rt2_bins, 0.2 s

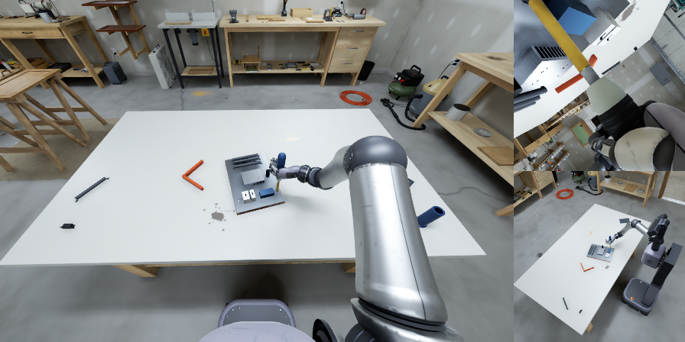R 613 -78 917, 92 39 -9, -40 90 -18, 0, tips 14 56 98, 17 60 104, 4 32 101, -11 46 101. Base. Head 0 50. Camera 129 -2 1434, 65 0 -76, 0 -100 0

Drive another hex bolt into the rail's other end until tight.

0 128 128 127 128 128 128 255 128 128 128 128 128 128 128 128 128 128 129 128 128 128 128 128 128
